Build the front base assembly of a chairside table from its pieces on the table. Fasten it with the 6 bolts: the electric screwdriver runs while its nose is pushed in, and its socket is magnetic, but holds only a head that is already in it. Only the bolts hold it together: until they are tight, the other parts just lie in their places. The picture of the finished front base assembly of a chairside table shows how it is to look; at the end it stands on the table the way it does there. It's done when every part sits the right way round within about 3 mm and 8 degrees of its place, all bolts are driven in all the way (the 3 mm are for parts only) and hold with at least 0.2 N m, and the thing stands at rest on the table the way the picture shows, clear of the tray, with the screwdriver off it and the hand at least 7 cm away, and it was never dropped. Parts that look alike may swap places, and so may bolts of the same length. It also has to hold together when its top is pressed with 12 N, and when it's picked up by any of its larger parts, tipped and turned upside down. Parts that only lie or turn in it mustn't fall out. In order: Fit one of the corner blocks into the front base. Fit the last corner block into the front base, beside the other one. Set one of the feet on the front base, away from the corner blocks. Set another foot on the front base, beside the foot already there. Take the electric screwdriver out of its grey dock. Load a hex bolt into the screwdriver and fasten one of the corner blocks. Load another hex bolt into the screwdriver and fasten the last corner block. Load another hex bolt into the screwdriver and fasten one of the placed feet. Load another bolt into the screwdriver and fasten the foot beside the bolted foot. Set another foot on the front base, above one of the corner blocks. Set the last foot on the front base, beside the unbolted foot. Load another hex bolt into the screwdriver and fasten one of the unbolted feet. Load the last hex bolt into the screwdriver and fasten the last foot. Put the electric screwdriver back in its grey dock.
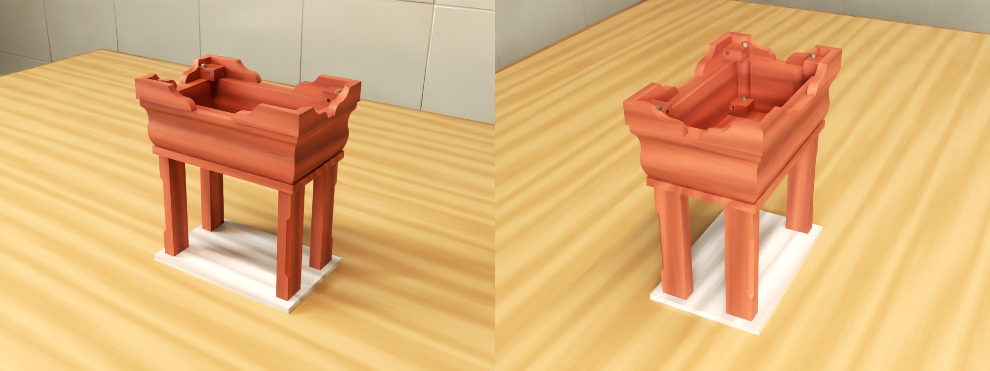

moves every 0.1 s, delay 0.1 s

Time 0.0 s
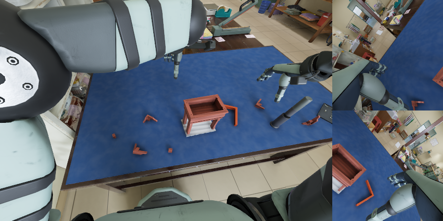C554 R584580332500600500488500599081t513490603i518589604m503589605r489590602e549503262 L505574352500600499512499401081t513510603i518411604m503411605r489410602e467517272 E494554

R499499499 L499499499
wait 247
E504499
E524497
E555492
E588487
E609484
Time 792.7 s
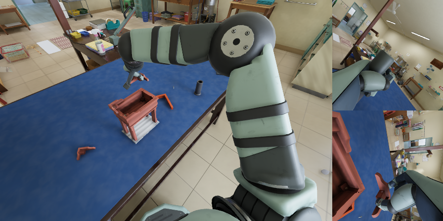C548 R469585374532587538422500563013t512521604i513556605m505538553r492536546e528523304 L377538324584495554554503416000t529445585i517469558m505470558r492473553e382546212 E477548

hold
Rt501511498i501490498 Lt499496498
Rt501510498
R502501499t500508498i501492498
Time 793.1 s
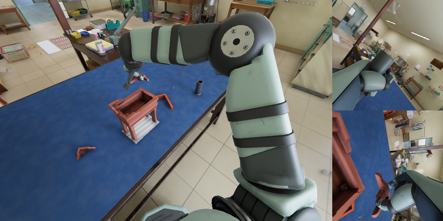C548 R469585374532587538422500563013t513521604i513556606m505538553r492536546e528523304 L377538324584495554554503416000t529445585i517469558m505470558r492473553e382546212 E477548

R501505498t500505499i501494498r500500501
R500512498t500504499i501495499m500500502r500499502
R499520498m500499503r500499503
R499524498t501508498i501492498
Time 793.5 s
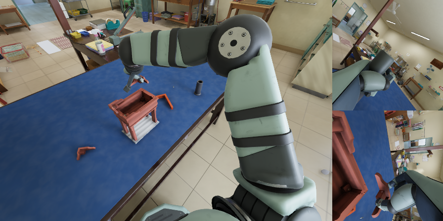C548 R468589374532587538422500563014t512521604i513557606m505537554r492536548e528524305 L377537324584495554554503416000t529445586i517469558m505470558r492473553e382546212 E477548

R499521499t501509498i501490497m500500501r499500500
R500516499t501509498m500501498
R501508499t501511497i502489497r500501498
Rt501514497i502487497
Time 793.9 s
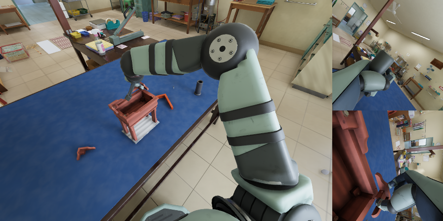C548 R467597374532587538422500563013t513521604i513556605m505537555r491535549e526527307 L377538324584495554554503416000t529445586i517469558m505470558r492473553e383546212 E477548

Rt501515496i502486496m500500499
hold
Rt501512497i502487496
Rt501511498i501489497 Lm500491489
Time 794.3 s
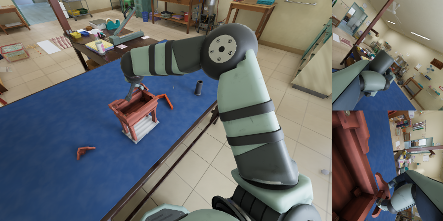C548 R467597374532587538422500563013t512522604i513556605m505538553r492536547e526527307 L377538324584495554554503416000t529445586i517469558m505470558r492473553e382546212 E477548

Rt501510498i501490497 Lr498490491
Rt501510498
Rt501508498i501492498
hold
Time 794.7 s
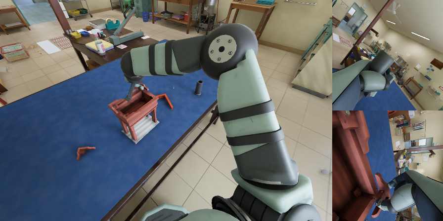C548 R467597374532587538422500563013t512521605i513556605m505538553r492536547e526527307 L377538324584495554554503416000t529445586i517469558m505470558r492473553e382546212 E477548

hold
hold
Rt501510498i502490498 Lr500489492
Rt501511497
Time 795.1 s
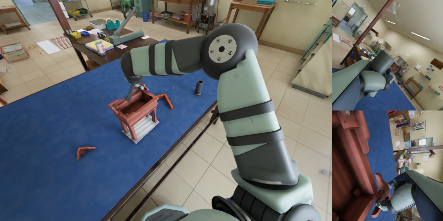C548 R467597374532587538422500563014t513521604i512556605m505538553r492536547e526527307 L377538324584495554554503416000t529445586i517469558m505470558r492473553e382546212 E477548

Ri502489497
Rt500510498i501490497
Rt500509498i501491497 Lt498495497
hold
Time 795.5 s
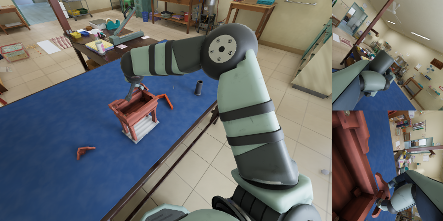C548 R467597374532587538422500563013t512521604i513556605m505538553r492536547e526527307 L377538324584495554554503416000t529445586i517469558m505470558r492473553e382546212 E477548

Rt501511498i501490498
Rt501513497i501489497
Rt502516496i502485496
Rt501513497i502486496
